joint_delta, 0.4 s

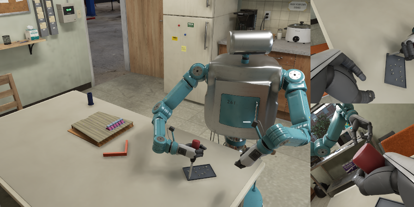R joints 38 39 -37 79 127 -78 -14, 415 -135 125, -69 67 -27, 69 73 4, 0, tips 35 65 102, 20 39 67, 5 38 66. L joints 65 13 -37 75 70 -99 34, 510 35 178, -66 -34 -68, -74 44 50, 14, tips 15 -26 124, 15 -68 125, 7 -44 74. Torso joints 267. Base. Camera 1509 24 899, -85 -32 -43, -34 94 -3

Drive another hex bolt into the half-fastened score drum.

R437545503626415582401500t499503498i501509490m500508493 L500500500500500500500499t500500500i500500500m500500500 B500500500
